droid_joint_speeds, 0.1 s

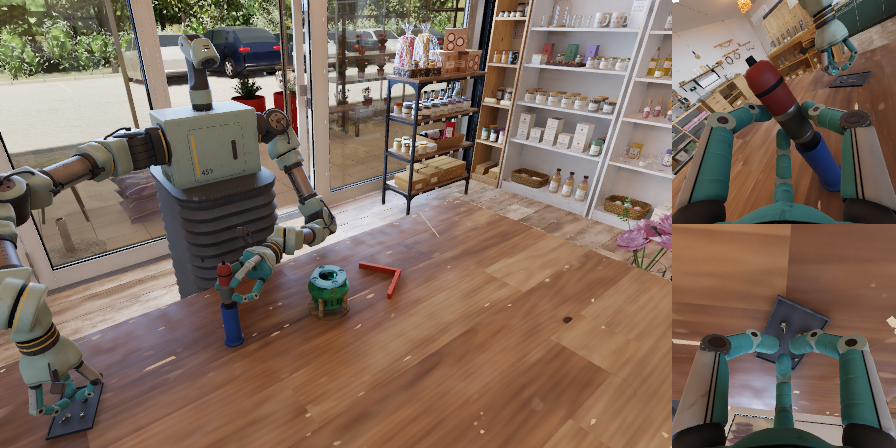R joints 93 58 -116 67 -98 82 -83, 523 -502 808, 0 6 -100, -43 -90 -6, 14, tips 0 -15 133, 13 8 132, -13 7 132. L joints 31 12 -52 104 -152 27 -98, 513 -159 915, 50 -87 -1, -87 -50 0, 32, tips 0 29 147, 18 -12 144, -18 -11 144. Torso joints 316. Base. Camera 1256 -400 1460, -72 52 -46, 59 81 -1

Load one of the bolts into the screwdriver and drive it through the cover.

[0.00, 0.00, 0.00, 0.00, 0.00, 0.00, 0.00, 0.90, 0.000, 0.000, 0.000, 0.000, 0.000, 0.000, 0.000, 0.000, 0.000, -0.01, 0.00, -0.01, -0.02, 0.02, -0.04, -0.01, 0.88, 0.000, 0.000, 0.000, 0.011, 0.000, 0.000, 0.000, 0.000, 0.000, 0.000, 0.000, 0.000, 0.00]
